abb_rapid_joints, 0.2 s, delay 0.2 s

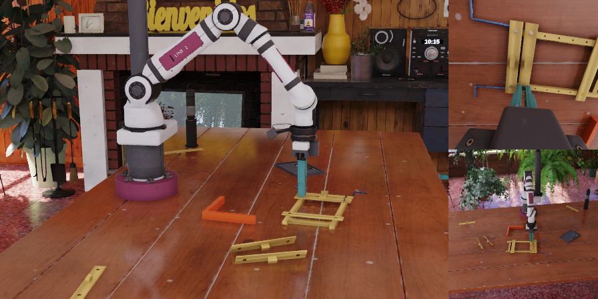R joints 2 46 97 -12 43 -7, 429 -16 28, 0 -1 -100, -9 -100 1, 6. Camera 556 -1611 514, -20 95 -23, 98 20 -1
MoveAbsJ [1.7,46.2,96.7,-12.4,43.2,-6.8], vmax, fine, tool0;
g_MoveTo 6.1;

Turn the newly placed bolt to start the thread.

MoveAbsJ [1.6,46.3,96.8,-12.5,42.8,45.0], vmax, fine, tool0;
g_MoveTo 3.9;
